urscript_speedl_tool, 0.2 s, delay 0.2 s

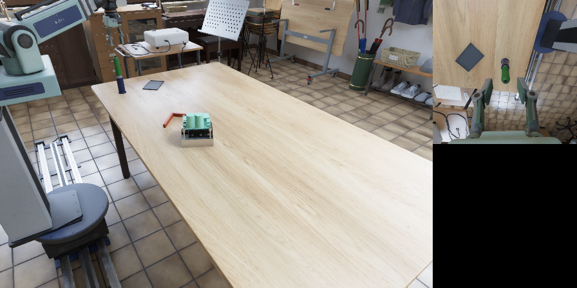R -538 366 1550, 0 100 0, -74 0 -68, 48. Base. Camera 1428, 0 55 84, 100 -1 0

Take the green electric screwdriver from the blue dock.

speedl(in_tool([-0.034, 0.000, 0.094, 0.00, 0.00, 0.00]), a=5)
rq_move(127)
set_base([0.000, 0.000, 0.00])
